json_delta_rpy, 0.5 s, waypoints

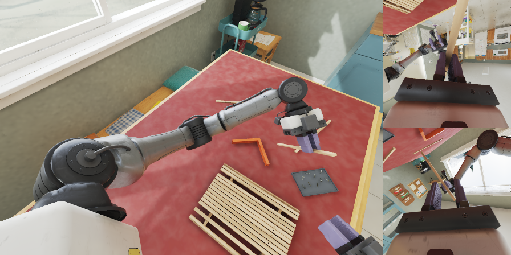R 537 -20 189, -1 97 -23, -97 5 26, 30. L 595 163 255, -1 -85 -52, 96 -16 24, 11. Base. Head 69 54. Camera 187 68 680, 21 55 -81, 93 -36 0

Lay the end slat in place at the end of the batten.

{"right": {"position": {"x": 21.2, "y": -8.5, "z": 0.2}, "rotation": {"roll": 12.7, "pitch": 7.8, "yaw": -0.4}}, "left": {"position": {"x": 13.1, "y": -115.3, "z": 43.7}, "rotation": {"roll": -22.2, "pitch": 29.7, "yaw": 4.8}, "grip": 0.01}, "base": {"forward": 0.0, "left": -0.1, "turn_left": 0.0}, "head": {"pan": 0.1, "tilt": 0.0}}
